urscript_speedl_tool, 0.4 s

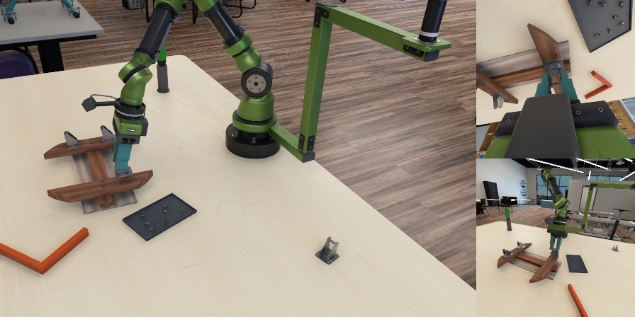R -265 570 873, -24 97 -10, 36 -1 -93, 24. Camera 674, 2 54 84, 100 -3 0

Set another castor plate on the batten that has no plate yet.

speedl(in_tool([0.006, -0.012, 0.041, 0.02, -0.02, -0.05]), a=5)
rq_move(254)
